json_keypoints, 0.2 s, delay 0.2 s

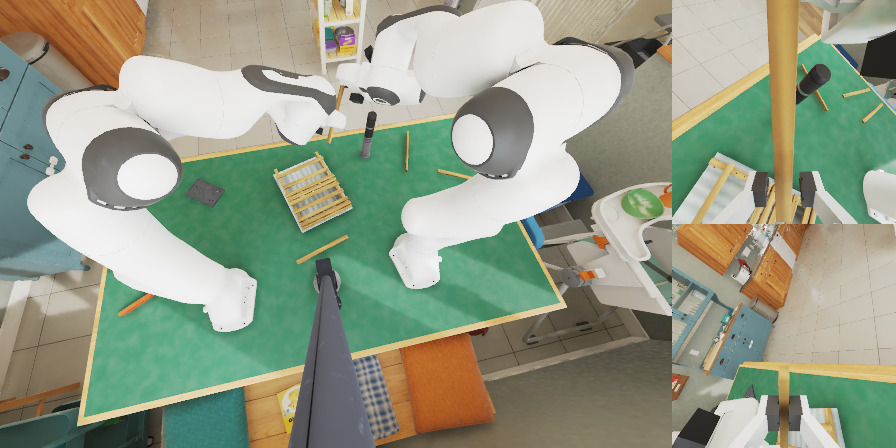R 600 -194 343, 70 62 -36, 22 -67 -71, 7. L 515 -121 272, 23 -66 -71, -70 -62 36, 25. Camera -105 -12 887, 35 -7 -93, -21 -98 0
{"right": {"points": [516.6, -267.9, 386.6, 597.4, -184.8, 353.0, 603.4, -202.6, 334.0]}, "left": {"points": [487.2, -41.9, 357.4, 499.0, -135.6, 280.0, 530.6, -107.3, 263.8]}}

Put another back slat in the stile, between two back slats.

{"right": {"points": [516.6, -268.2, 386.6, 598.2, -187.2, 350.7, 602.7, -200.5, 336.4]}, "left": {"points": [488.1, -45.2, 354.1, 500.3, -139.1, 276.9, 531.9, -110.7, 260.8]}}
